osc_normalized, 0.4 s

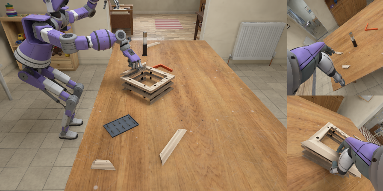R 688 -348 105, 1 5 -100, 75 -66 -2, 16, tips 17 26 106, 17 69 107, 6 45 62, -10 43 56. L 468 342 365, 0 0 -100, -100 0 0, 96, tips 15 12 123, 21 -106 124, 4 -106 125, -13 -107 122. Base. Camera 727 -1441 638, 1 83 -56, 100 -1 1

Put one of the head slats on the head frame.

[0.018, -0.014, -0.055, 0.000, 0.000, 0.000, 0.96, 0.000, 0.000, 0.000, 0.000, 0.000, 0.000, 0.000, 0.000, 0.000, 0.000, 0.000, 0.000, 0.000, 0.000, 0.000, 0.000, 0.000, 0.000, -1.00, 0.000, 0.000, 0.000, 0.000, 0.000, 0.000, 0.000, 0.000, 0.000, 0.000, 0.000, 0.000, 0.000, 0.000, 0.000]
